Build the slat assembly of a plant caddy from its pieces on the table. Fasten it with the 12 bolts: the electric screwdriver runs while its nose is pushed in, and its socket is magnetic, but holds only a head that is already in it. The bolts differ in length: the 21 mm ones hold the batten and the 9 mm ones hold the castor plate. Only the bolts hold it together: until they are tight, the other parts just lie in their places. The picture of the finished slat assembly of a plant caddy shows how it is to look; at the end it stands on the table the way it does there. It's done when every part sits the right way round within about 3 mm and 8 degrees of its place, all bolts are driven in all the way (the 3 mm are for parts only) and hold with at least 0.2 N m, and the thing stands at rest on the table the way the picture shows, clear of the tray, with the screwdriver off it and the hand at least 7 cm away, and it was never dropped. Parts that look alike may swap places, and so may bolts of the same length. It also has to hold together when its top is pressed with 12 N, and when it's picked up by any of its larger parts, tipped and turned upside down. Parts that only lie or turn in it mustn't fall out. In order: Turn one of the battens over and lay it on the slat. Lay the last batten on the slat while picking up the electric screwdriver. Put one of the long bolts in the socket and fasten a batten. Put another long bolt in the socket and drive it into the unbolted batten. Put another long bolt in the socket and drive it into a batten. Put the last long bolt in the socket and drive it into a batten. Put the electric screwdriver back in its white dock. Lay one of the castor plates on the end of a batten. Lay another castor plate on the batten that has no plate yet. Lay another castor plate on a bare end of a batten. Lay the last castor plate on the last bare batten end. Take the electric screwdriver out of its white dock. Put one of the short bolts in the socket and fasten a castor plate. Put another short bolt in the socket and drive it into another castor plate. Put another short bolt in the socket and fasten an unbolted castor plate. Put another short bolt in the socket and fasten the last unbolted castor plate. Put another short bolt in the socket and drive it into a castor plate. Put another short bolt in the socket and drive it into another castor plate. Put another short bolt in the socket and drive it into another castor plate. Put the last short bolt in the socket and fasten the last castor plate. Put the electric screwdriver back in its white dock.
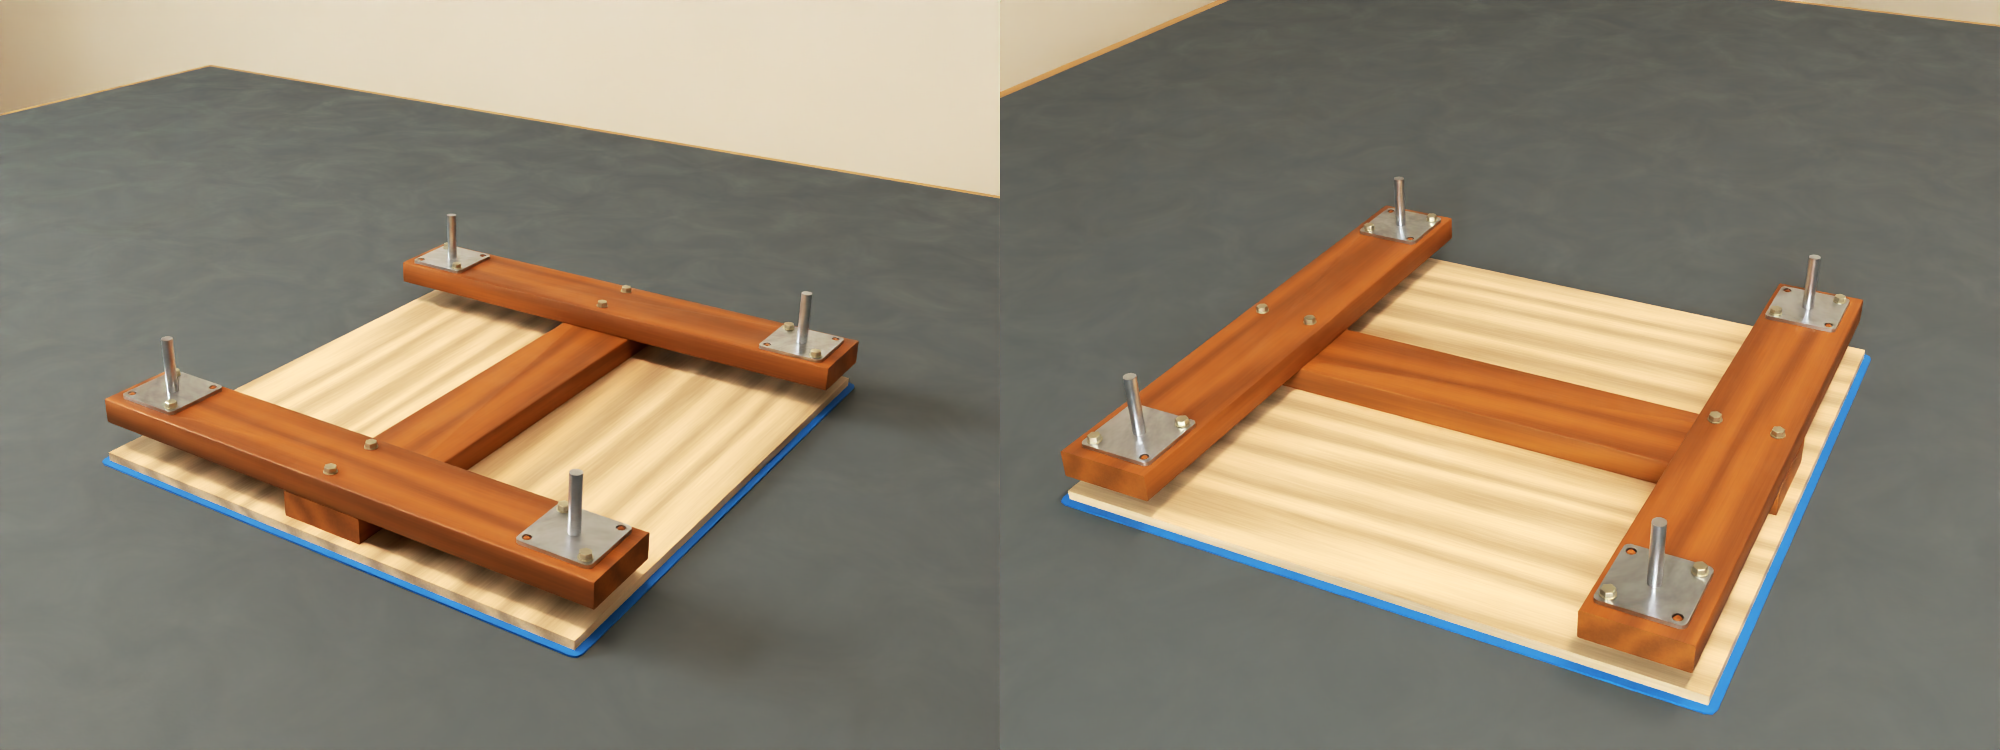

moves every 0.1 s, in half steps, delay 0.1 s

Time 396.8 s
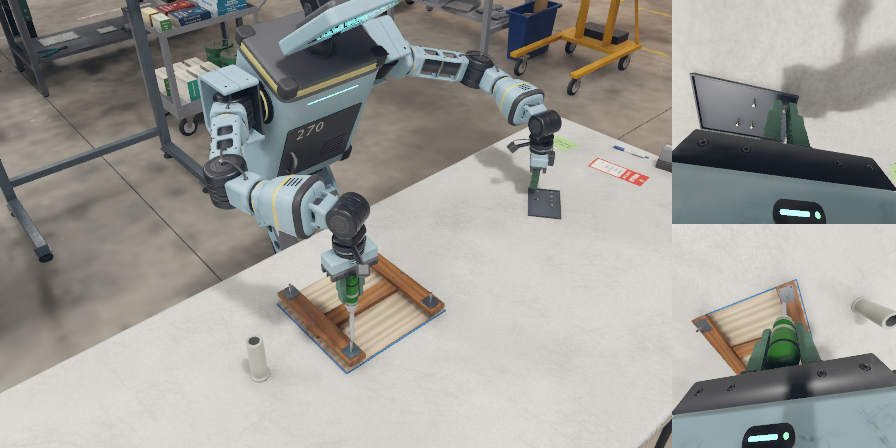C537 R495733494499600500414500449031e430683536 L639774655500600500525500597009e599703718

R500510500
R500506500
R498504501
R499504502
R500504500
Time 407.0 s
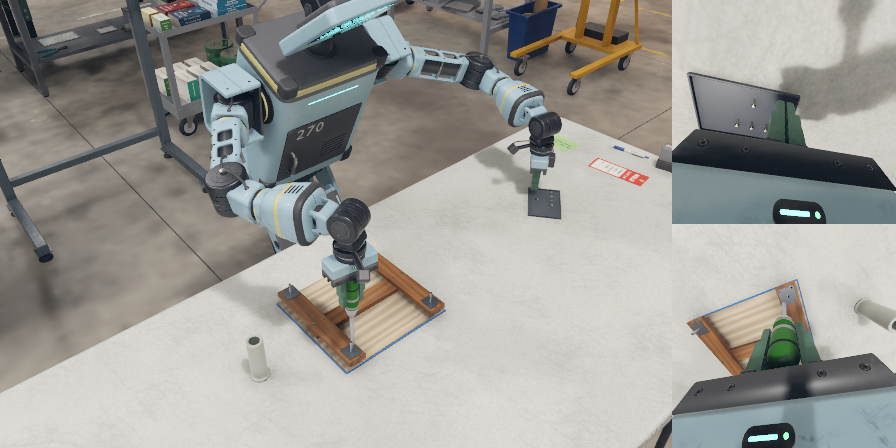C537 R495736495499600500414499449031e430688536 L640774654500600499525501597002e599704718

R515426526 L465446477496464511500
R528446551 L440468458493436523500
R540464569 L427484446493418529500
R547474579 L424488441498412535500
R548476584 L424488441501414538500e501512482
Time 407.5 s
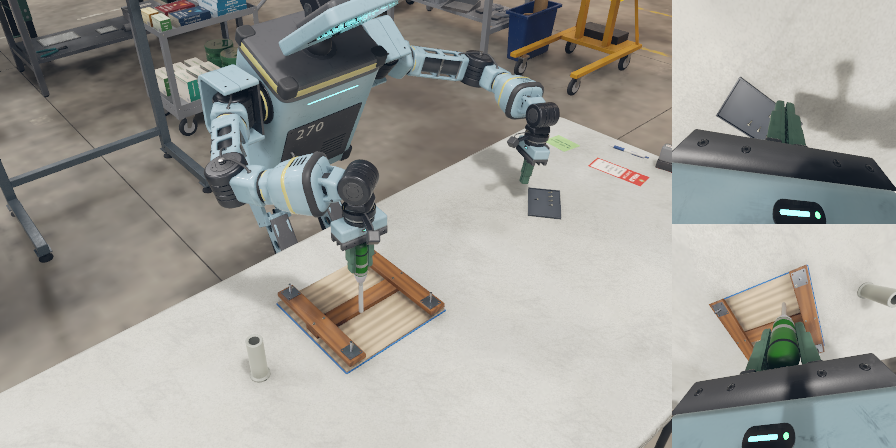C537 R502721507499600500414499449031e432682536 L626764644485598491473505596002e599702718

R548478584e522478503 L423490443505414539500
R548478584 L421488442510416541500
R548478584e531478507 L420490442516418545500
R548478582501498498500e533468508 L420486440519420546500
R548478582 L420486442523422549500
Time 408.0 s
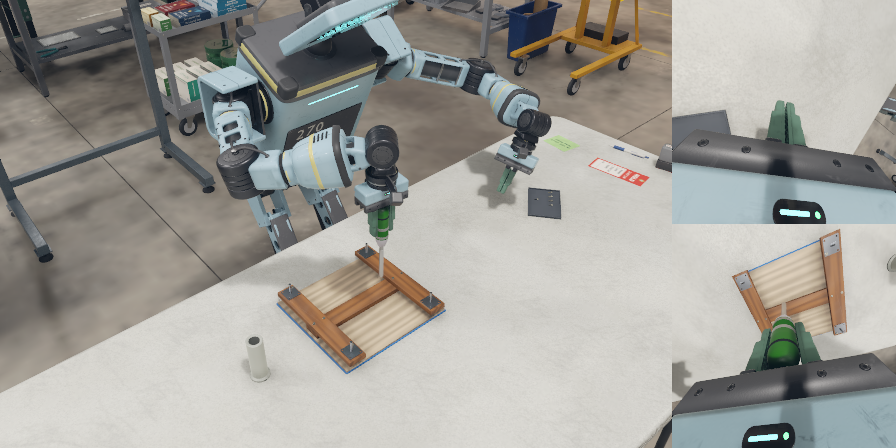C537 R515714530500600500414500448031e439678537 L604760627461589477415475547002e599707713

R547480586 L419488444526426552500e496518478
R549474584 L421484442528428552500
R548478584e552478520 L424486441534432554500
R547480586e551464524 L424488441537436555500
R547476586 L426484442541438559500
